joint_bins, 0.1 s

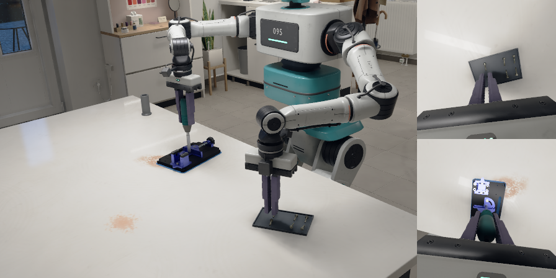R joints 91 29 -92 95 -89 89 51, 473 -110 149, 0 0 -100, 26 -97 0, 35. L joints 55 55 -58 82 -109 89 -130, 498 392 39, 0 0 -100, -48 88 0, 9. Torso joints 345. Base. Camera 1173 1240 703, -46 -80 -38, -85 52 -6

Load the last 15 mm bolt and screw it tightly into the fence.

128 128 128 127 128 128 128 50 128 128 128 128 128 128 128 19 128 128 128 128
